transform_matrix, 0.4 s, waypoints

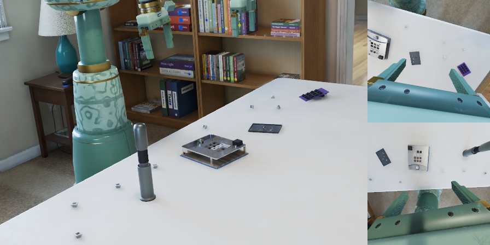R 429 -109 1139, 10 8 -99, 12 -99 -7, 110. L 452 365 1110, 0 0 -100, 1 100 0, 110. Base. Camera 1481 -1357 1476, -58 74 -34, 80 59 -8
right matrix: 0.987 0.122 0.102 0.429 0.115 -0.990 0.078 -0.109 0.111 -0.065 -0.992 1.139; gripper: 0.110
left matrix: -1.000 0.013 -0.001 0.452 0.013 1.000 -0.003 0.365 0.001 -0.003 -1.000 1.110; gripper: 0.110
base: 0.000 0.000 0.000

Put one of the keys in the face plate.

right matrix: 1.000 -0.015 -0.006 0.422 -0.015 -1.000 0.005 -0.184 -0.007 -0.005 -1.000 1.105
left matrix: -1.000 0.013 -0.001 0.452 0.013 1.000 -0.003 0.365 0.001 -0.003 -1.000 1.104
